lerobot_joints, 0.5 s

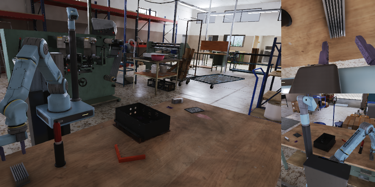R joints 37 43 -4 98 7 37 -61, 507 -343 85, 16 0 -99, -3 -100 0, 59. Torso joints 482. Base. Camera 1324 -483 559, -66 70 -28, 72 70 4
{"j1.pos": 36.9, "j2.pos": 43.4, "j3.pos": -4.0, "j4.pos": 98.0, "j5.pos": 6.9, "j6.pos": 37.3, "j7.pos": -61.0, "grip.pos": 82, "t1.pos": 482.5, "forward.pos": 0.0, "left.pos": 0.0, "turn_left.pos": 0.0}

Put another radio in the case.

{"j1.pos": 25.6, "j2.pos": 50.7, "j3.pos": -15.7, "j4.pos": 83.4, "j5.pos": -7.4, "j6.pos": 62.9, "j7.pos": -57.8, "grip.pos": 82, "t1.pos": 480.9, "forward.pos": 0.0, "left.pos": 0.0, "turn_left.pos": 0.0}
